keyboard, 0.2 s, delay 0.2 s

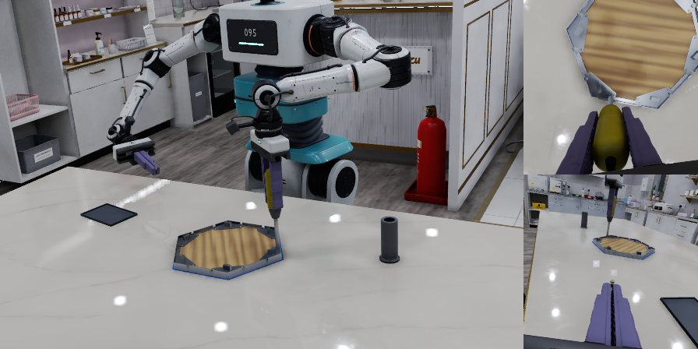R -380 641 1911, 56 23 -79, -81 0 -58, 2. L -12 584 1447, 1 100 0, -37 1 93, 34. Base. Camera 721, -2 34 94, 100 7 0

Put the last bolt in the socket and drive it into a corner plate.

R> x2 L> r3 x10
